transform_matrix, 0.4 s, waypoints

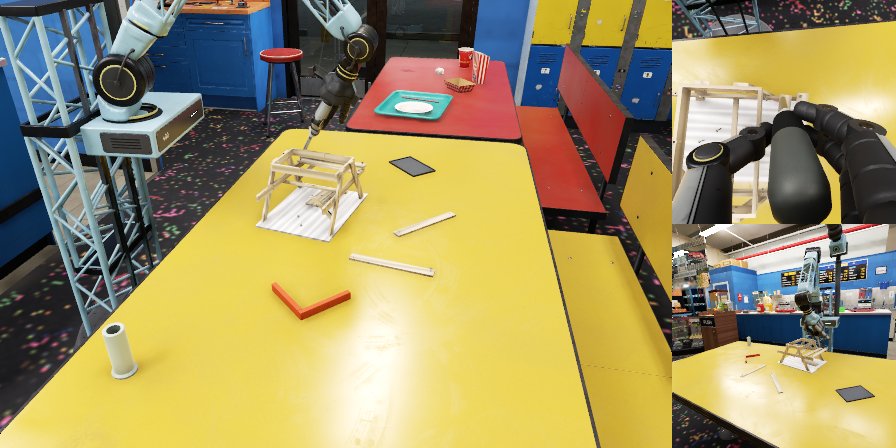R 570 127 227, -44 16 -88, 28 96 4, 24, tips 0 -21 176, 30 19 177, 0 27 178, -30 107 171. Base. Camera 826 -1326 729, -12 86 -49, 99 14 -1
matrix: -0.852 0.276 -0.445 0.570 0.228 0.960 0.161 0.127 0.472 0.035 -0.881 0.227; gripper: 0.024; thumb: 0.000 -0.021 0.176; index: 0.030 0.019 0.177; middle: 0.000 0.027 0.178; ring: -0.030 0.107 0.171
base: 0.000 0.000 0.000

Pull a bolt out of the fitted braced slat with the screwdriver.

matrix: -0.849 0.277 -0.450 0.571 0.230 0.961 0.157 0.127 0.476 0.030 -0.879 0.231; gripper: 0.009; thumb: 0.000 0.003 0.165; index: 0.030 -0.001 0.169; middle: 0.000 0.007 0.172; ring: -0.030 0.108 0.171
